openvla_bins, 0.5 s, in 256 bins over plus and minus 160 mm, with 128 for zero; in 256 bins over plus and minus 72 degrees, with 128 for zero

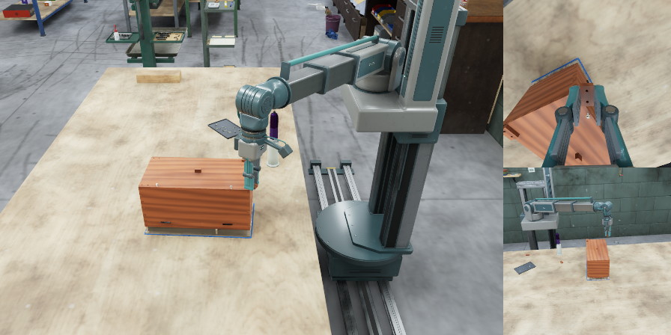R 0 38 1198, -3 86 50, -46 44 -77, 16. Base. Camera 899, 0 -84 -55

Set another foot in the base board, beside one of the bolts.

117 128 147 132 104 110 0 128 128 128
